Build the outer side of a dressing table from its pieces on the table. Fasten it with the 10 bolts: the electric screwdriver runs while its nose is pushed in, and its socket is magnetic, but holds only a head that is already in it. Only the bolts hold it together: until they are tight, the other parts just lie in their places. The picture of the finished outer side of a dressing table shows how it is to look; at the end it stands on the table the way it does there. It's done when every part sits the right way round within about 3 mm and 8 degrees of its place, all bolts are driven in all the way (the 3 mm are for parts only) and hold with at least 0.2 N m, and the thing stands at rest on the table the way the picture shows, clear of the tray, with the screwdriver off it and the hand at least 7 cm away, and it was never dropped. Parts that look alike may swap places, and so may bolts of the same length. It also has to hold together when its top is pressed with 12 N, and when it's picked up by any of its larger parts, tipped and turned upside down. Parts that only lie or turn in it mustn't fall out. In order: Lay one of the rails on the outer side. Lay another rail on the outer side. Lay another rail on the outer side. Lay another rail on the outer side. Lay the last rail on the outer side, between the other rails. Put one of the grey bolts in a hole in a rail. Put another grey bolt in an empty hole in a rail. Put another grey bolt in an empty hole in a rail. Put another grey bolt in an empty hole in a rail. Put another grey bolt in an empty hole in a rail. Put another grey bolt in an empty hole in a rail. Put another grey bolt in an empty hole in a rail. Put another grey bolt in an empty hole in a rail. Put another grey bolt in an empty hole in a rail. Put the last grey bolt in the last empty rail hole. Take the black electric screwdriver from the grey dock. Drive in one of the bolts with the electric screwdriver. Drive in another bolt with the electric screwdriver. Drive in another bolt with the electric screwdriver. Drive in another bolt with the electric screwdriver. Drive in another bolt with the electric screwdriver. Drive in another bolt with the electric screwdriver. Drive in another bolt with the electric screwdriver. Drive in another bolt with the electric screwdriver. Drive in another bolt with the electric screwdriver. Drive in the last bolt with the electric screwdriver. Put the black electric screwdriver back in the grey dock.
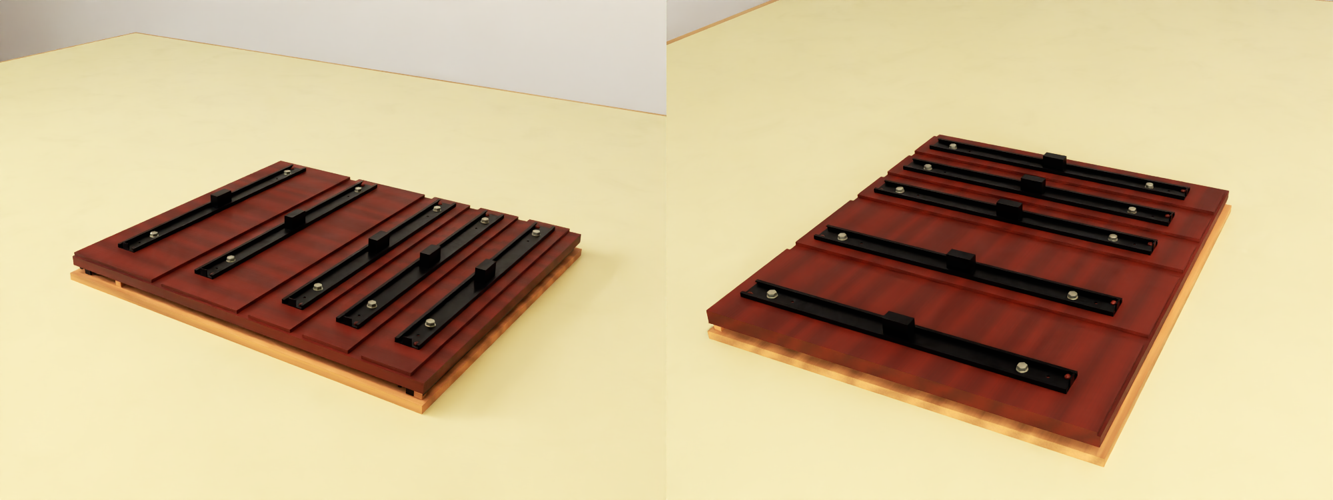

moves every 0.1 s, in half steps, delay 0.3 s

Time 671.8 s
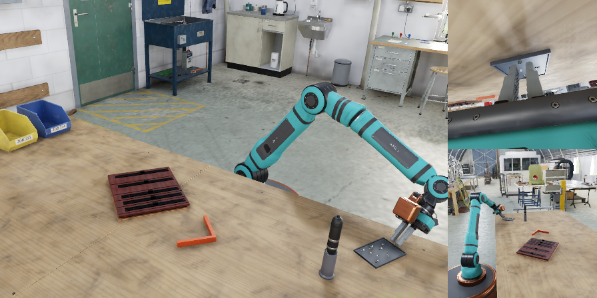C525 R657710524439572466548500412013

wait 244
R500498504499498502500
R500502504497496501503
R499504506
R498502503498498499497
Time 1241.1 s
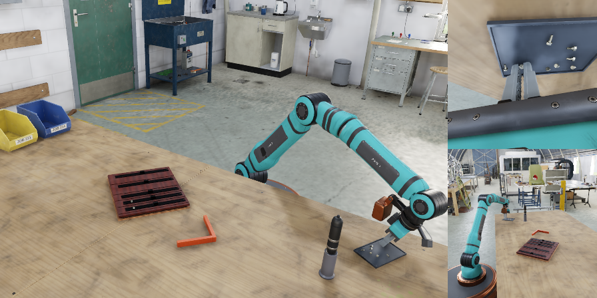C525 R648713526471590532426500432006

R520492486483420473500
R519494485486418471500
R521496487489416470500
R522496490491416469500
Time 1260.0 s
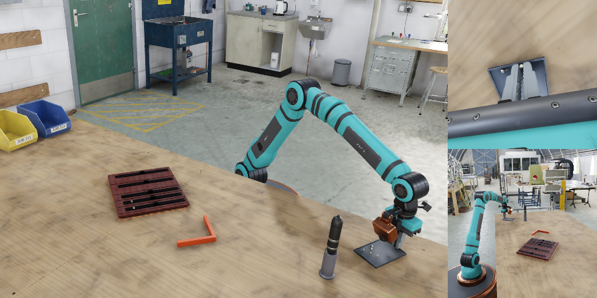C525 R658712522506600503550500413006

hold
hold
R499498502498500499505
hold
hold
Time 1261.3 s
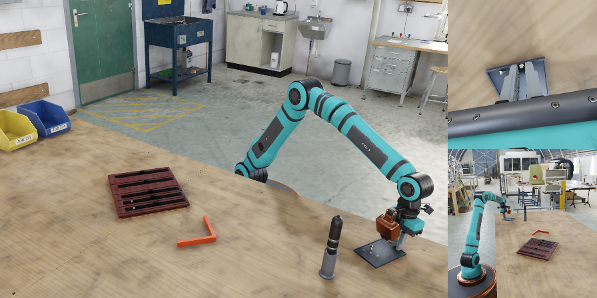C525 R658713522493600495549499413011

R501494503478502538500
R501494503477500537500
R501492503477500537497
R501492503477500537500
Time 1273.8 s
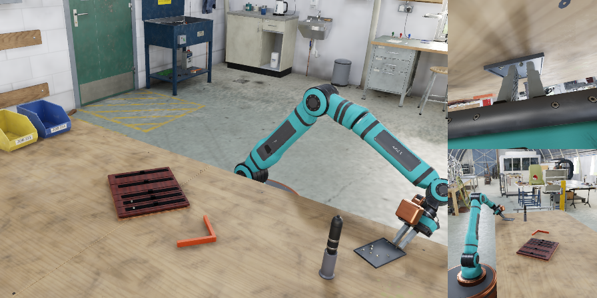C525 R658711522438569464549499413015

R498496503500500500500
hold
R499498502500500500497
R501498503
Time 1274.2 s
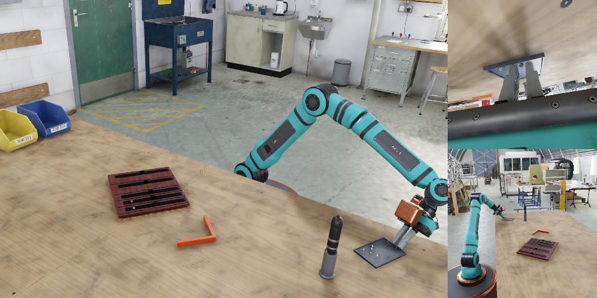C525 R658712522438569463550498413012

R501498503500500500497
hold
hold
hold
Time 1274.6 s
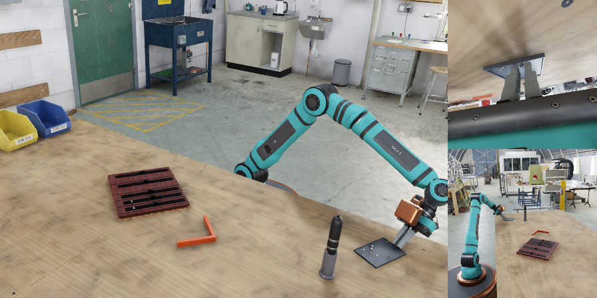C525 R657712522438570463550498413007

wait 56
R499488502
R499464502
R488440505500498500500
R464424510501494498500
R436428514503490495500
R405444519504484493500
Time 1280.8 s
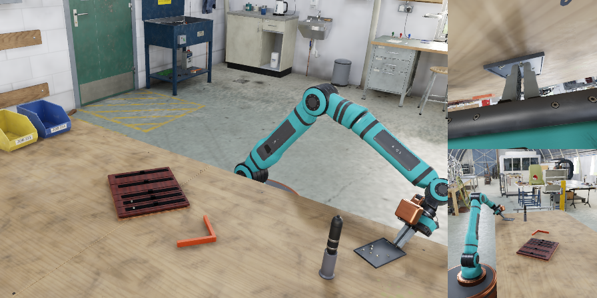C525 R658710522438570463550499413007

R386466522505482491500
R374482526506480490500
R371490528507478490500
R372492530509478491500
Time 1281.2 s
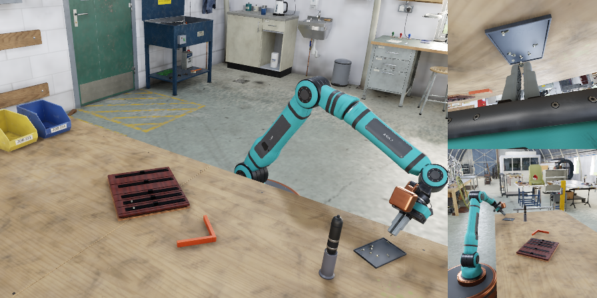C525 R651700523441571462553499415007

R371496532509478492500
R370502537509478492500
R371504540508478491500
R369502539508478491500
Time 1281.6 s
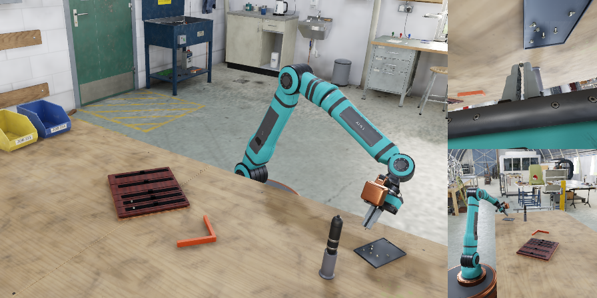C525 R627697527451576458564499423007

R368498534509480492500
R367496530509480495500
R367496530509480495500
R370496534511478494500
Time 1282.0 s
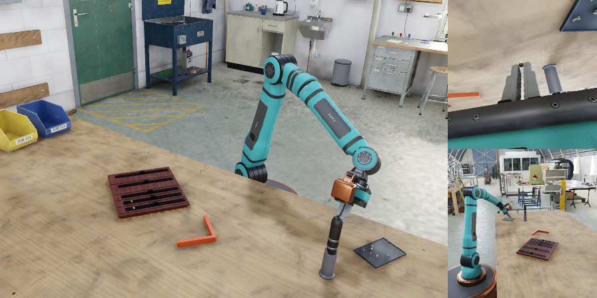C525 R605698533461581457574500432007

R368496535511478494500
R368496535511478495500
R366498533509480496500
R367498532510480496500
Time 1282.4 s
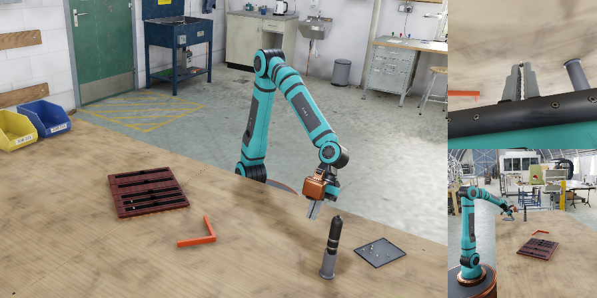C525 R583699538469585458581500442007

R369496533509480495500
R371498535512478496500
R374498533512478496500
R377498534512478497500
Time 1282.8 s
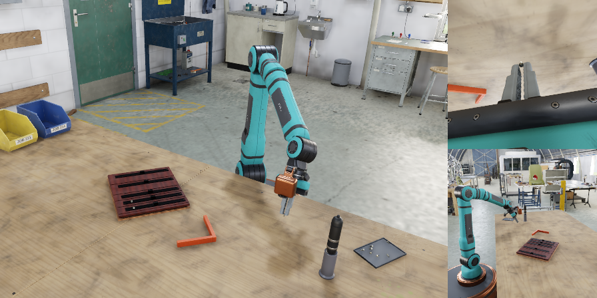C525 R564699543477589460588501452007

R376498536512478497500
R373498537512478498500
R368500536512480498500
R365502536512480499500
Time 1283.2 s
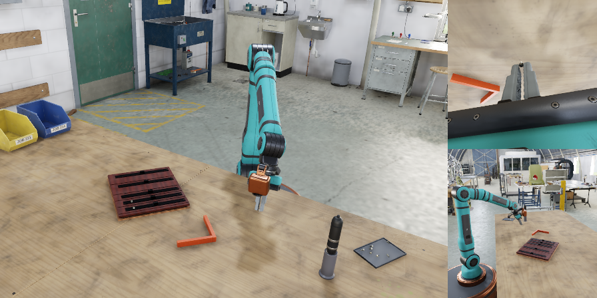C525 R540699549487592464594500465007

R365500538512480499500
R367500539513478501500
R371498538513478502500
R370498536512478502500
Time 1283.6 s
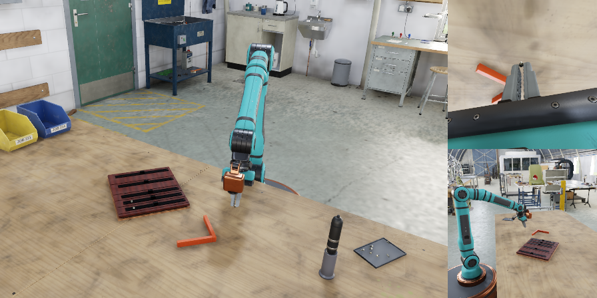C525 R518699555494595469597499477007

R367498535512478500500
R368500531512478501500
R370502530512478501500
R365500530512480504500
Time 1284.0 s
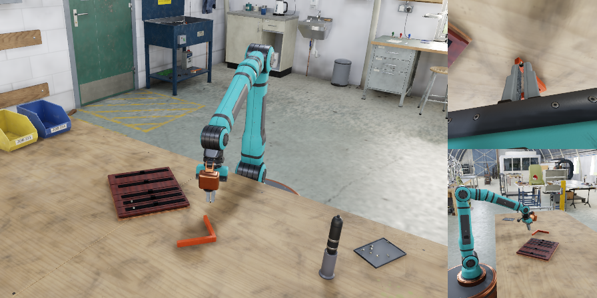C525 R496700561498597475600499490007

R362498534514480504500
R363496533514480504500
R368496534514478503500
R368496532514478503500
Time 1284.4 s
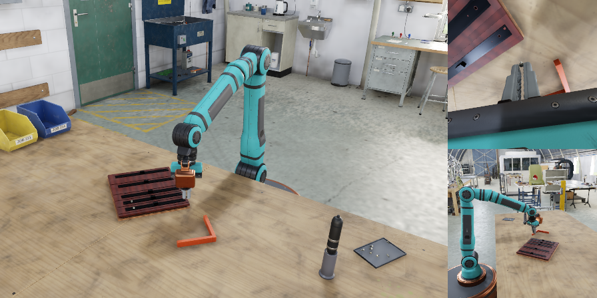C525 R474700566502598481600499503007

R369496532514478504500
R369496532513478506500
R374500531511480506500
R382504531511480507500
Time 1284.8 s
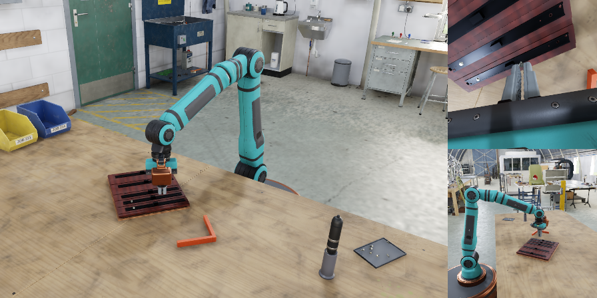C525 R451699571503599489599499516007

R403512524509484504500
R435520516
R466524508505494504500
R489526503
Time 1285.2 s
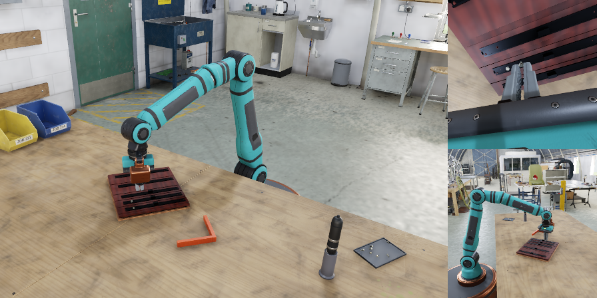C525 R430699577502600495596500528007

R499520502
R504514501
R504508501
hold
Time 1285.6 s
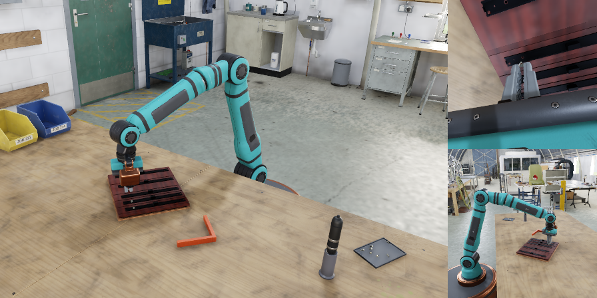C525 R421704579501600498595500533007

hold
hold
hold
hold
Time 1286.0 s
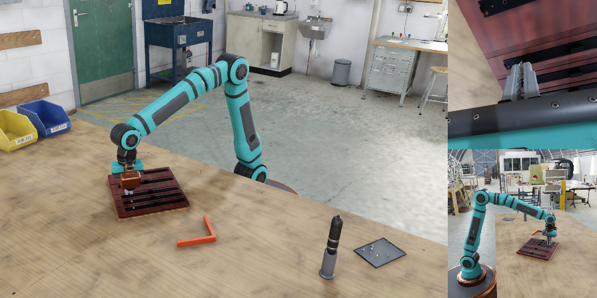C525 R421706579500600499594500533007

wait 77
R502498501501500498500
R502502501503500497500
R502506501504500495500
R503508499504500495500
R504506499
hold
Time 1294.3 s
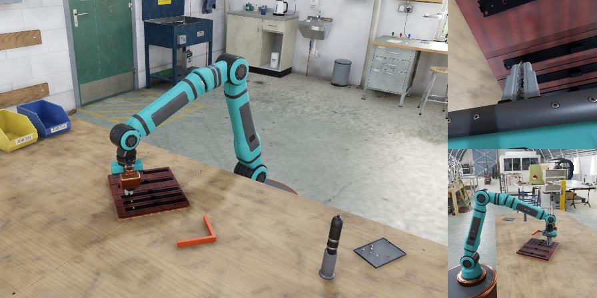C525 R421706579501600499594499533007

R504500501
R502500501
hold
R502500501
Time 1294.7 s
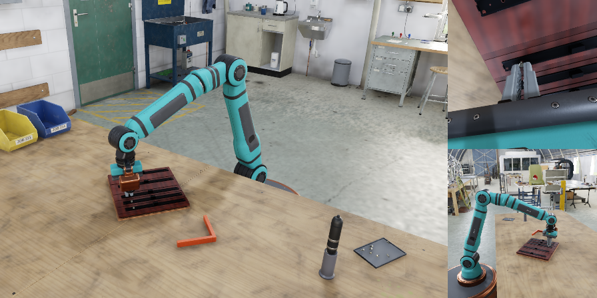C525 R421707579503600501594497533007

hold
hold
R502498501
hold
hold
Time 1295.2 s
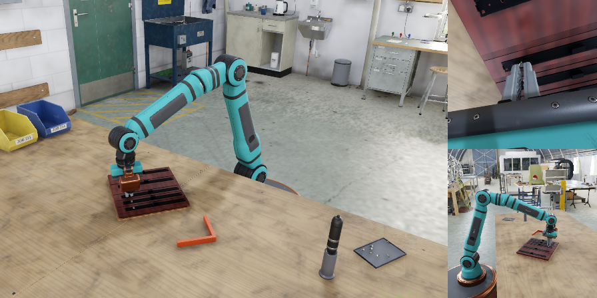C525 R421708579503600501594497533007

hold
hold
hold
hold
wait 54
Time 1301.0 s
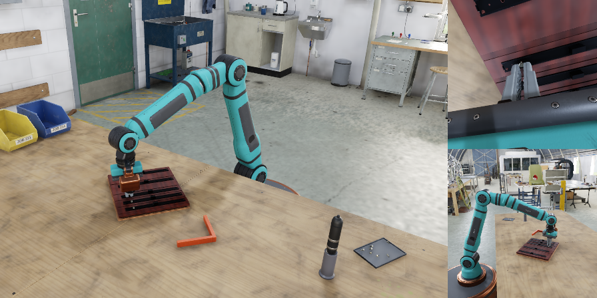C525 R421708579503600501594497533007

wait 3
R502498501
R502500501
R502502501
R503502499
R502502501
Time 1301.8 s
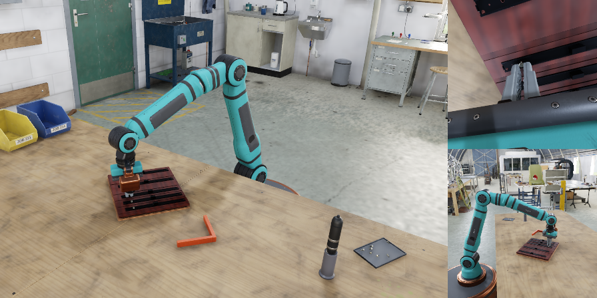C525 R421708579503600501594497533007

R502500501500498500500
R503500503499486502500
R504498501499470502500
R507498505501442503500
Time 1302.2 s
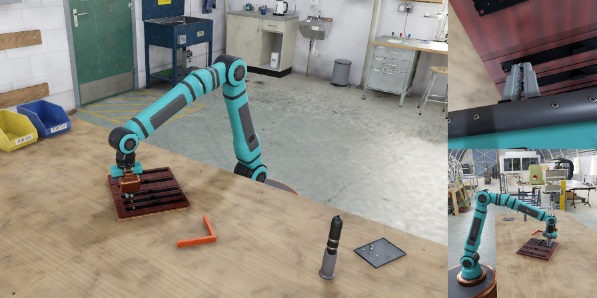C525 R421709578503600501594497533007

R508498506502418501500
R508498506502410501500
R507498507502416501500
R504500507501426501500
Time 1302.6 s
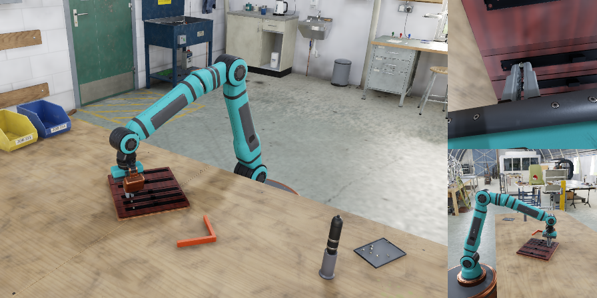C525 R422709579503600501588497547007

R502500506501430502500
R501500504503432501500
R500500504503430501500
R500500504502430499500
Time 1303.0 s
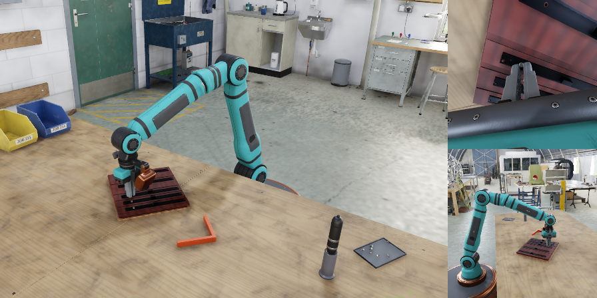C525 R423709580501600502551497586007

R502500506500430500500
R501500506500420502500
R502500506502408502500
R502500504502414502500
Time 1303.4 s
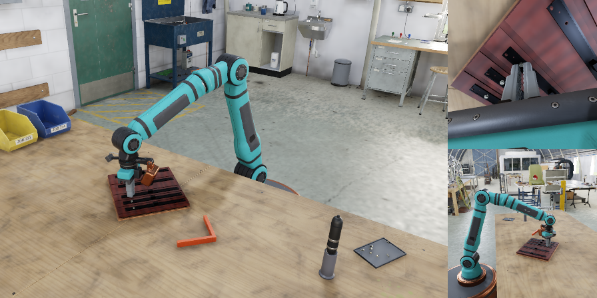C525 R423709581501600503512497599007

R502500502502434500500
R502500501500472500500
R503502499500508500500
R504502497500546500500
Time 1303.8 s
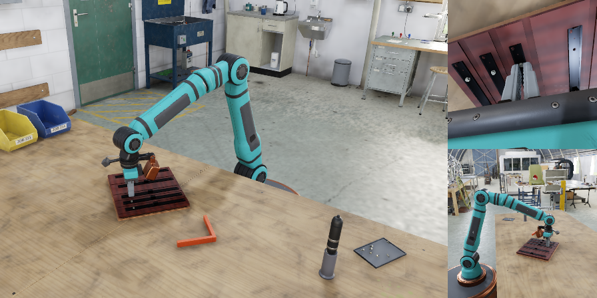C525 R423709581499600503463497593007

R504502497500574500500
R504502495498598499500
R502502494498612499500
R501502492498620498500
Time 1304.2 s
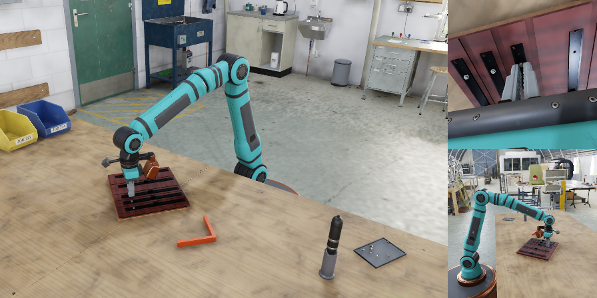C525 R423709581499600503463497593007

R498500492498622498500
R496500493498624498500
R497500493497624499500
R496500493497624499500
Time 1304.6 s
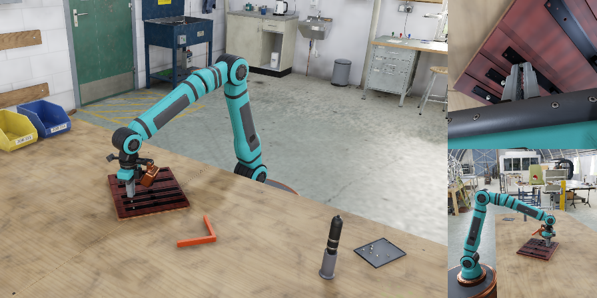C525 R423709580501600504530496595007

R495500494497622500500
R492500497497622500500
R492500498496624498500
R494500500496624499500
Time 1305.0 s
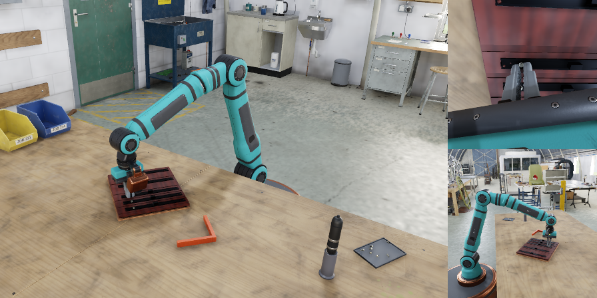C525 R422709579503600502585496552007

R494500501496624500500
R496500502498622500500
R497502505498622501500
R496502506497622499500
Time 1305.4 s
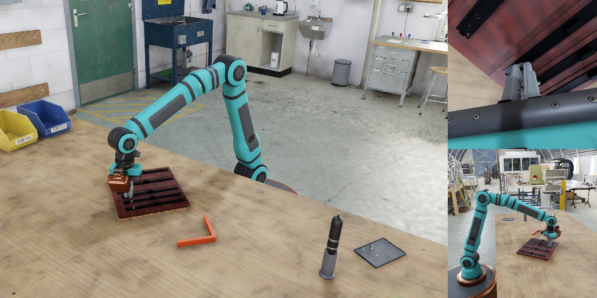C525 R421709579503600500599497484007

R497502507497622500500
R499502507499622499500
R499502509498622499500
R500502509499622497500
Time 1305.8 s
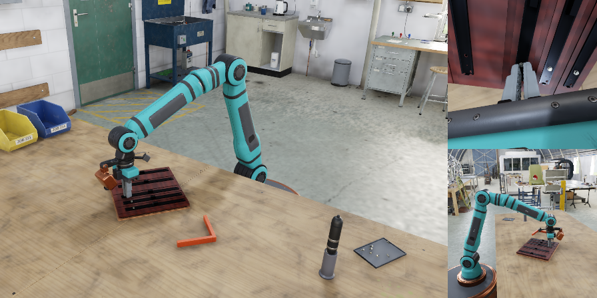C525 R419709579502600497564497423007

R504502509499622498500
R505502508500622498500
R505502510500622500500
R507502508499622498500
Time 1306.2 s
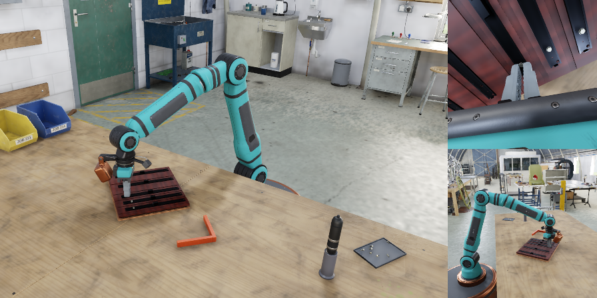C525 R419709581500600497498497400007

R506504508499622498500
R508504507499622498500
R509504505499622499500
R510504504498622499500
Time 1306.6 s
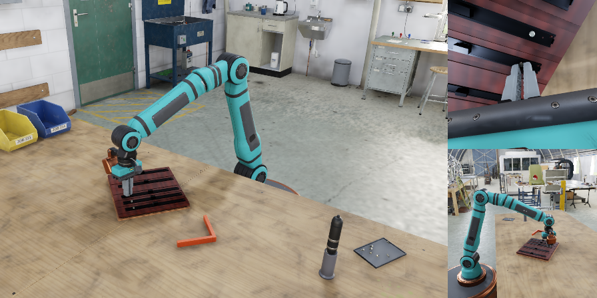C525 R419709582498600498433497426007

R511502500501622498500
R508502500500616498500
R508502498500606498500
R506502497498584500500
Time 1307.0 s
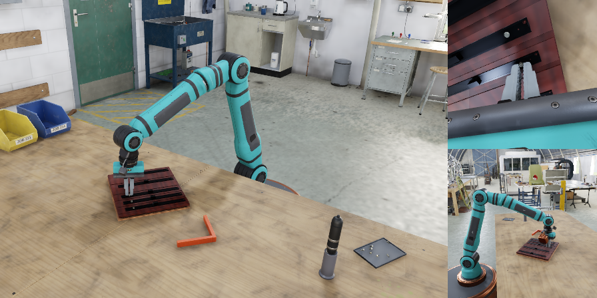C525 R421709583497600499401497488007

R504502499498562501500
R502502499500536500500
R502502499
hold
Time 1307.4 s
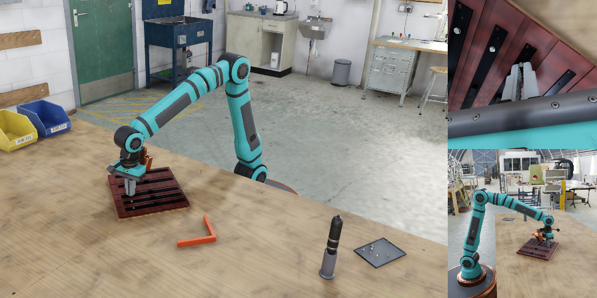C525 R422709583497600502411496545006

hold
hold
hold
hold
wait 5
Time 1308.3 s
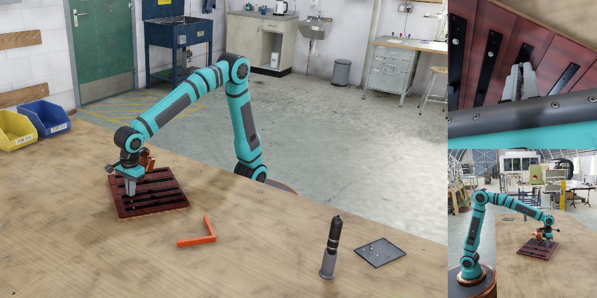C525 R422709582498600503416497555006

hold
hold
hold
hold
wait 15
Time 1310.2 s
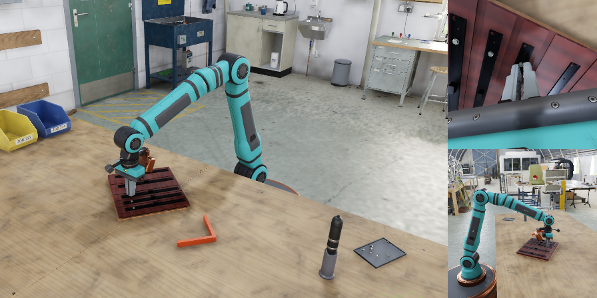C525 R422709582498600503416497555006

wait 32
R501500502
hold
hold
R503500501
R503500501498500501503
hold
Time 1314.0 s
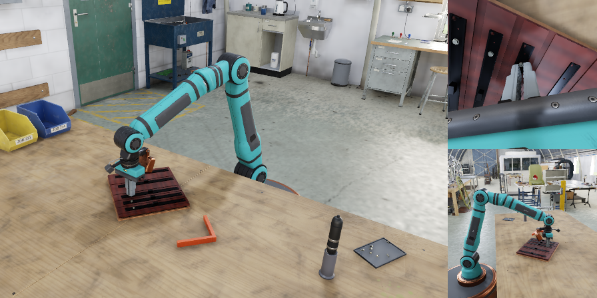C525 R422709582498600503416497555006

R503500501500500500509
hold
hold
hold
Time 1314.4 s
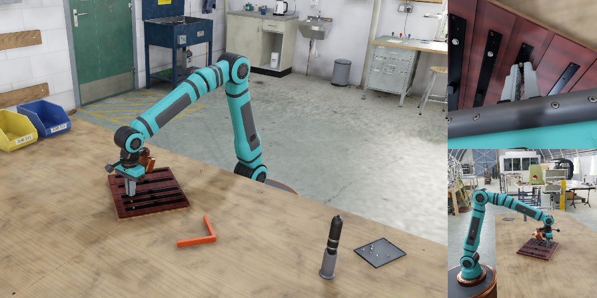C525 R422709583497600502416497555008

hold
hold
hold
hold
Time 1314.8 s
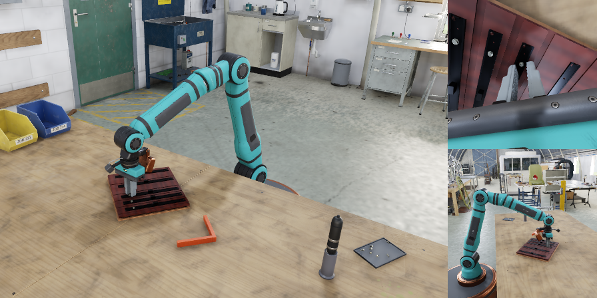C525 R422709583497600502416497555016

hold
hold
hold
hold
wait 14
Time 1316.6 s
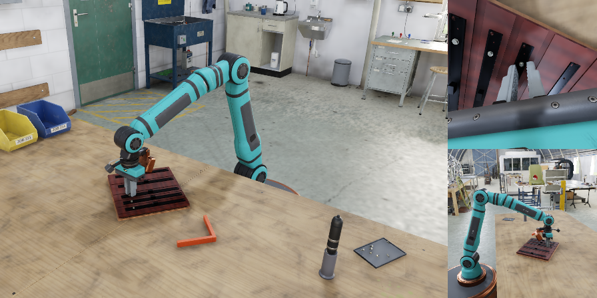C525 R422709583497600502416497555016

hold
hold
hold
hold
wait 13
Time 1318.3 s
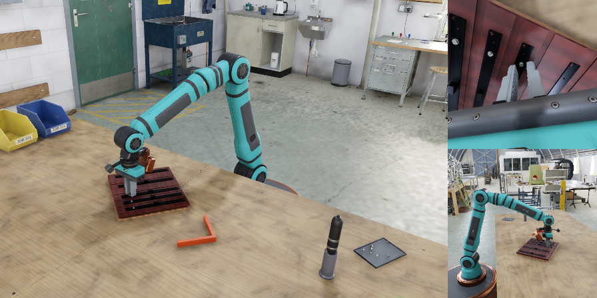C525 R422709583497600502416497555016

hold
hold
hold
hold
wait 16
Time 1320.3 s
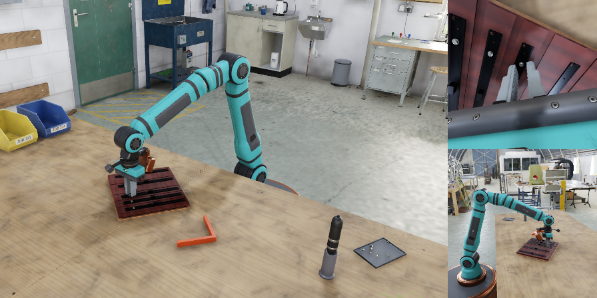C525 R422709583497600502416497555016

R506492498500498500500
R512474500
R530458495502492499500
R566456484505482497500
R599468470508470495500
R626480462510464494500
R634486462512462493500
